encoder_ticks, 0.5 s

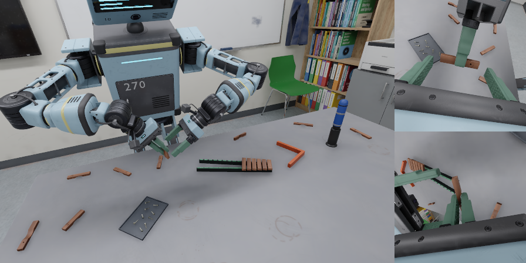R joints 98 33 -90 106 89 -53 -110, 450 -2 160, 0 57 -82, 0 -82 -57, 6. L joints 89 44 -85 108 106 -38 -44, 450 28 174, 0 -82 -57, -100 0 1, 99. Torso joints 450. Base. Camera 1097 -61 585, -84 25 -49, 32 95 -7
3161,2423,1025,3257,3057,1448,792,6,3060,2547,1081,3277,3260,1614,1546,99,450,0,0,2048

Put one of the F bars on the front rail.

3164,2423,1026,3259,3057,1447,794,0,3065,2511,1050,3263,3226,1650,1579,99,449,0,0,2048
